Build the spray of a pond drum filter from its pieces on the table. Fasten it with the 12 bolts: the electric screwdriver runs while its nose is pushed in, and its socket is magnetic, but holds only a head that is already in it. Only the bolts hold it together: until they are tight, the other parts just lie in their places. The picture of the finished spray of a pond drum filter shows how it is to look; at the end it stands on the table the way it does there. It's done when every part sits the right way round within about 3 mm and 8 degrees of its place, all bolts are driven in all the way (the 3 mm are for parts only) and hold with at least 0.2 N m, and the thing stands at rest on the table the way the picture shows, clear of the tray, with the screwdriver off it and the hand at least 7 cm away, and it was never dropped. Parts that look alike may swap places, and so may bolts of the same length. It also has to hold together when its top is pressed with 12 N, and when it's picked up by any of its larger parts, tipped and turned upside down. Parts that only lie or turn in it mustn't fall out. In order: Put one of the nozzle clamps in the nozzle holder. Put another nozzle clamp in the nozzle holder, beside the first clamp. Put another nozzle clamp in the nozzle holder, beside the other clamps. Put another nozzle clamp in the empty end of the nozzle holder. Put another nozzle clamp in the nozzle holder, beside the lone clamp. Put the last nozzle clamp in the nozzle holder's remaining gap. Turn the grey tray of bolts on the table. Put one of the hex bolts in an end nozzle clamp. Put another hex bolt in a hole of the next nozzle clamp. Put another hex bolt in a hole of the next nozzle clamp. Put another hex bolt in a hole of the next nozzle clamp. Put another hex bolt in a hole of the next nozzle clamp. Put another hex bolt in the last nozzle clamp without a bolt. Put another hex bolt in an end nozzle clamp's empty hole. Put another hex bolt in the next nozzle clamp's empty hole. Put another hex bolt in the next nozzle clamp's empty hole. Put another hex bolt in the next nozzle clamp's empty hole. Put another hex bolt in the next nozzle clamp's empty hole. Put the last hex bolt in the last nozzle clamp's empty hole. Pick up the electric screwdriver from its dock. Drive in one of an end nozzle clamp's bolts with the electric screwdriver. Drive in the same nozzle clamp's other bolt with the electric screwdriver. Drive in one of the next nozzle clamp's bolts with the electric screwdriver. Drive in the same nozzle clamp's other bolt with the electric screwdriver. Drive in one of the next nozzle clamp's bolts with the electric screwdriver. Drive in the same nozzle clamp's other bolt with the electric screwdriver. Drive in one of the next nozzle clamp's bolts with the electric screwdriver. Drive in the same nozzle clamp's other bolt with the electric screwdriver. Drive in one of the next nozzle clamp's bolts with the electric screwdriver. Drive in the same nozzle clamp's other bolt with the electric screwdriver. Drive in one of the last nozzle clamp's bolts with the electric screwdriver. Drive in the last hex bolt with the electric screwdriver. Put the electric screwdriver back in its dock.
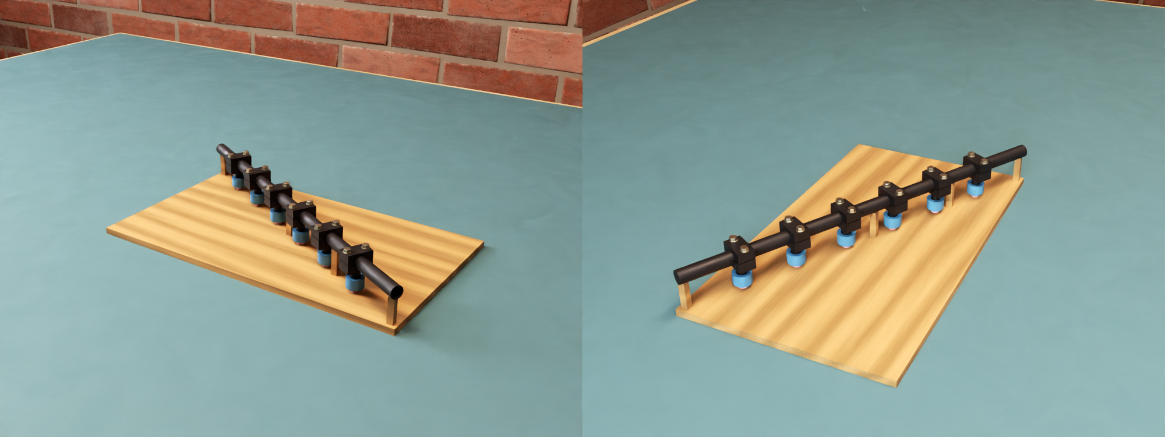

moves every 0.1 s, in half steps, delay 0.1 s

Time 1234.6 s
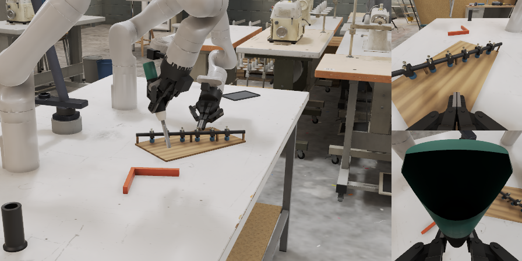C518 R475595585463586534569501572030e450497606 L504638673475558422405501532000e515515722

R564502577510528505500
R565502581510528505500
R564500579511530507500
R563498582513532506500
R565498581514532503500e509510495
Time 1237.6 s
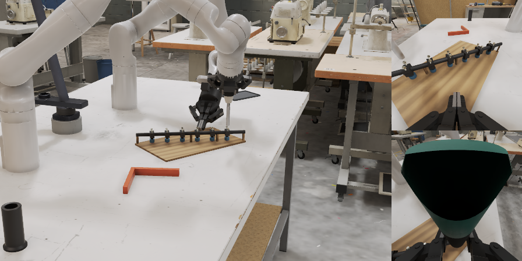C518 R524600650505565576600500493030e459509619 L504638673475558422405501532000e515515722

hold
hold
hold
hold
hold
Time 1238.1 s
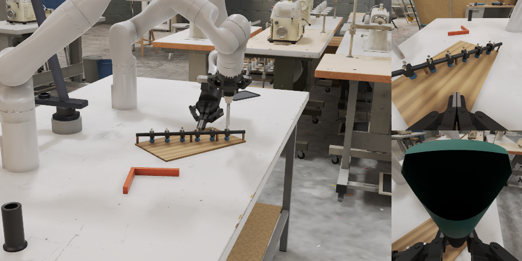C518 R524600650505565576600500493030e459509619 L504638673475558422405501532000e515515722

hold
hold
hold
hold
hold
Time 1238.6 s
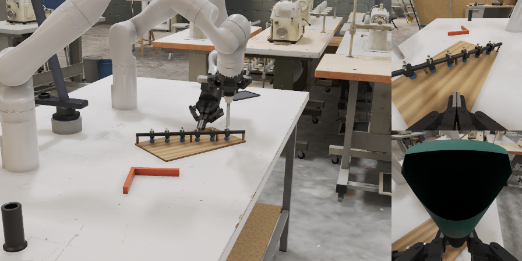C518 R524600650505565576600500493030e459509619 L504638673475558422405501532000e515515722

hold
hold
hold
hold
hold
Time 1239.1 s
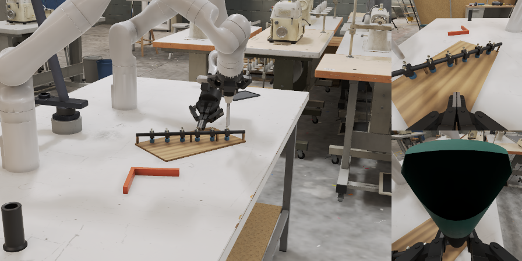C518 R524600650505565576600500493030e459509619 L504638673475558422405501532000e515515722

hold
hold
hold
hold
hold
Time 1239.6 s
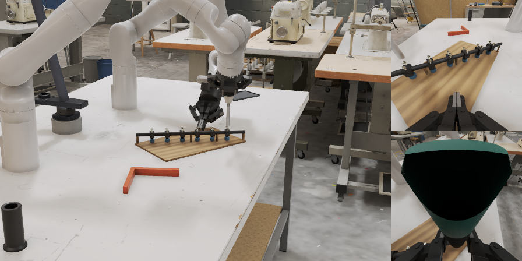C518 R524600650505565576600500493030e459509619 L504638673475558422405501532000e515515722

hold
hold
hold
hold
hold
hold
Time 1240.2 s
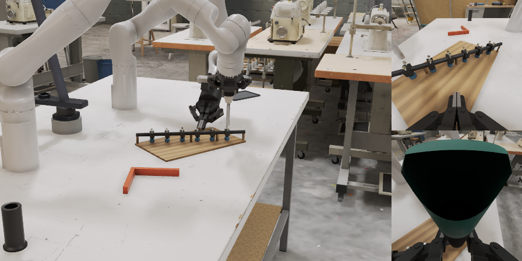C518 R524600650505565576600500493030e459509619 L504638673475558422405501532000e515515722

hold
hold
hold
hold
hold
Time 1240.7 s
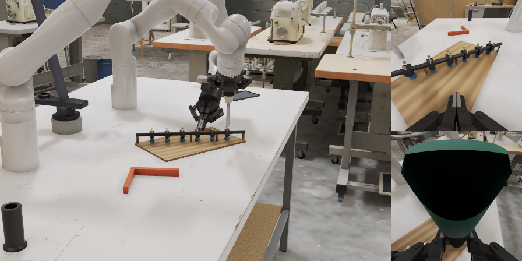C518 R524600650505565576600500493030e459509619 L504638673475558422405501532000e515515722

hold
hold
hold
hold
hold
hold
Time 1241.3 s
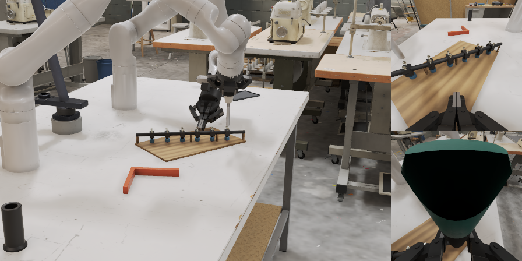C518 R524600650505565576600500493030e459509619 L504638673475558422405501532000e515515722

hold
hold
hold
R500500500
R502502499
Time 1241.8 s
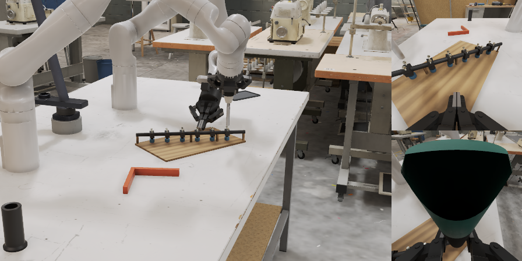C518 R524600650505565576600500493030e459509619 L504638673475558422405501532000e515515722

R503506501
R503508501
R502506499
R501504497
R501504497
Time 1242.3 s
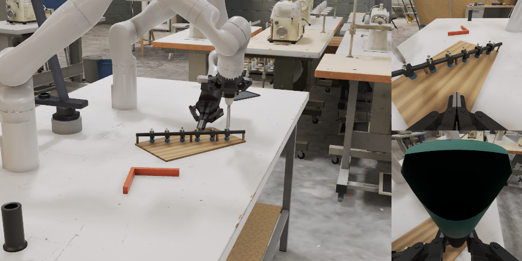C518 R525602650505565576600500493030e459510619 L504638673475558422405501532000e515515722

R500504500
hold
R500502500
R498502501
hold
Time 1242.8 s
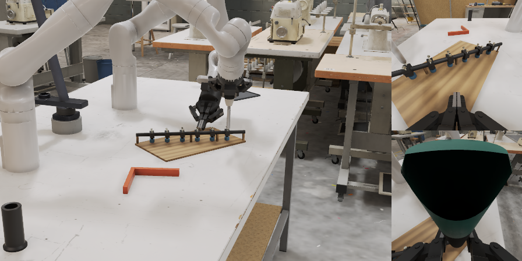C518 R525602650505565576600500493030e460511618 L504638673475558422405501532000e515515722

R498504501
R498502501
hold
hold
hold
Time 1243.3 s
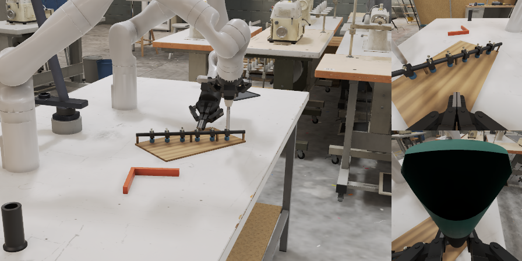C518 R524603650506565576600500493030e460510619 L504638673475558422405501532000e515515722

hold
hold
hold
hold
hold
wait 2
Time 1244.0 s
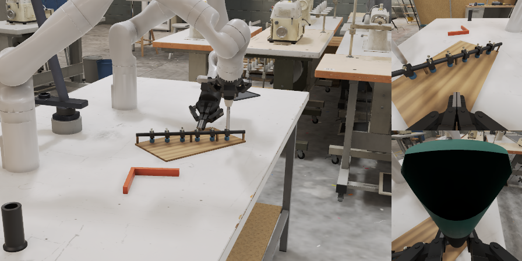C518 R524603650505565576600500493030e460510618 L504638673475558422405501532000e515515722

hold
hold
hold
hold
hold
hold
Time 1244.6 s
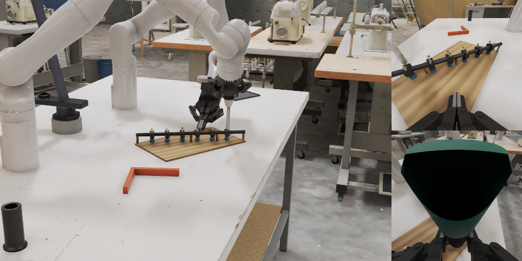C518 R524603650506565576600500493030e460510618 L504638673475558422405501532000e515515722

hold
hold
hold
hold
hold
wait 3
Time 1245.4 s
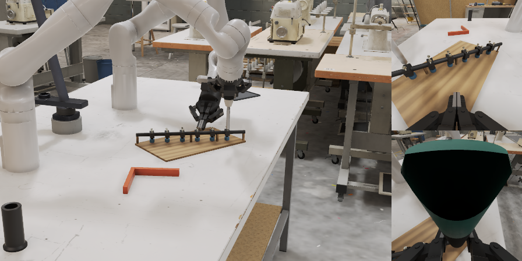C518 R524603650506565576600500493030e460510618 L504638673475558422405501532000e515515722

hold
hold
hold
hold
hold
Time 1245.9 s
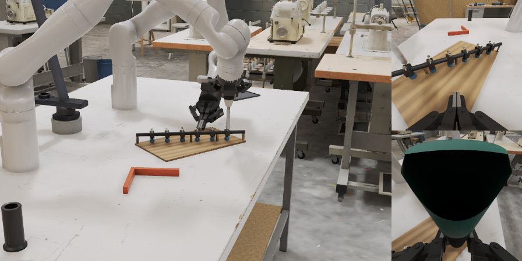C518 R524603650506565576600500493030e460510618 L504638673475558422405501532000e515515722

hold
hold
hold
R500504500
hold
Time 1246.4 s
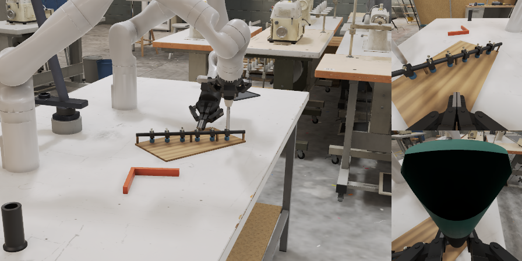C518 R524603650506565576600500493030e460510618 L504638673475558422405501532000e515515722

R500506500
R500508500
hold
R500510500
hold
R500510500
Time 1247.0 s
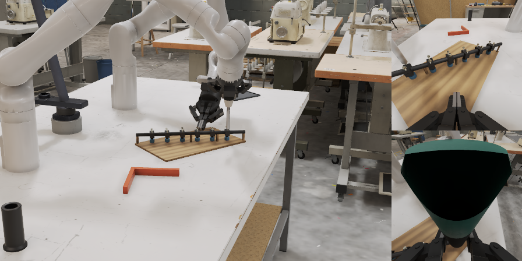C518 R525603650505565576600500493030e460511618 L504638673475558422405501532000e515515722

hold
hold
hold
hold
hold
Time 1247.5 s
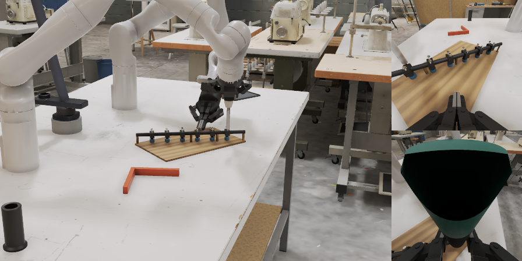C518 R525604650505565576600500493030e460511618 L504638673475558422405501532000e515515722

R498508501
hold
hold
hold
R501506502
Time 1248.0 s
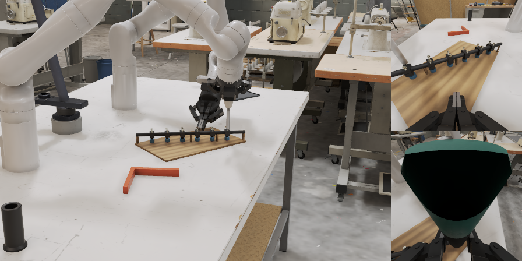C518 R524604650506565576600500493030e460511618 L504638673475558422405501532000e515515722

hold
hold
hold
R500508500
hold
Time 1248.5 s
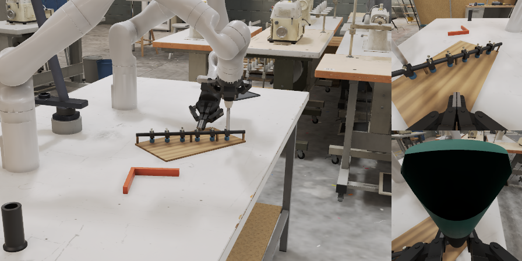C518 R525604650505565576600500493030e460511619 L504638673475558422405501532000e515515722

hold
hold
R500508500
hold
R501508497
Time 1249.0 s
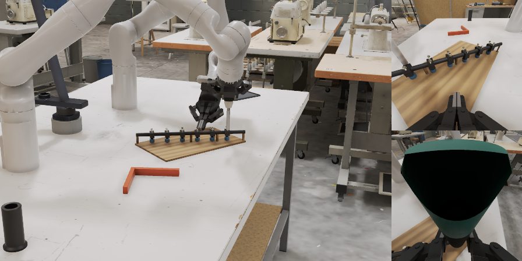C518 R525604650505565576600500493030e460511618 L504638673475558422405501532000e515515722

hold
hold
R500508500
hold
hold
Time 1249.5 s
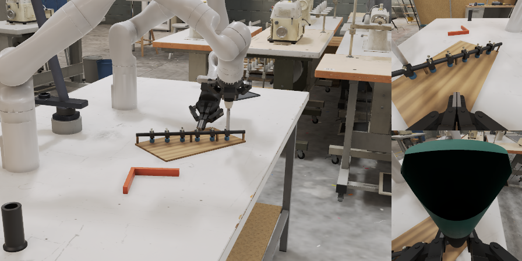C518 R525604650505564576600500493030e461511618 L504638673475558422405501532000e515515722

hold
hold
hold
hold
R500508500
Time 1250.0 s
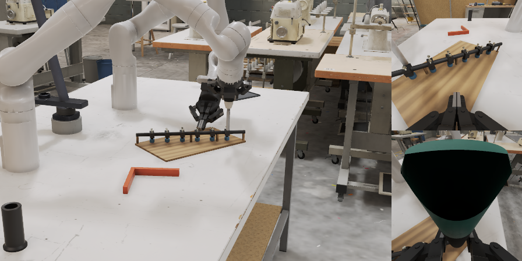C518 R525604650505564576600500493030e461511618 L504638673475558422405501532000e515515722

hold
hold
hold
hold
hold
